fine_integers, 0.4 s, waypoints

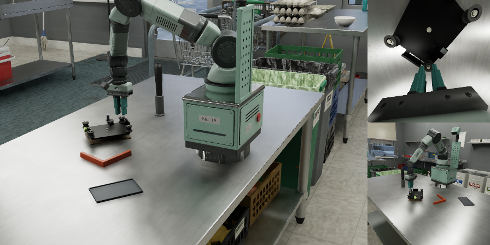R 473 -36 80, 0 0 -100, 99 12 0, 18. Camera -629 1469 713, 44 -83 -35, -88 -47 -2
47326,-3588,7961,-20864,-23484,28,1821

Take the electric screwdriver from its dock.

47294,-3814,8071,-10120,-29758,16,5621
